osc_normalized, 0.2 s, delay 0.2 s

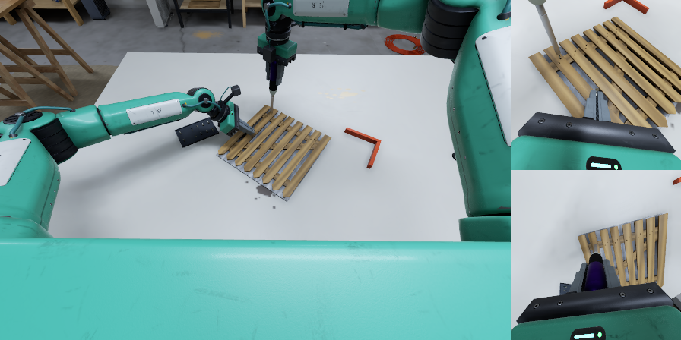R 732 -56 187, 0 -1 -100, -64 -77 0, 30. L 629 25 45, 6 -70 -71, -100 -9 0, 2. Base. Camera 125 1 601, 52 0 -86, 1 -100 0

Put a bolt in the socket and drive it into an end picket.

[0.002, -0.001, -0.004, 0.000, 0.000, 0.000, 1.00, 0.000, 0.000, 0.000, 0.000, 0.000, 0.000, 1.00, 0.000, 0.000, 0.000]
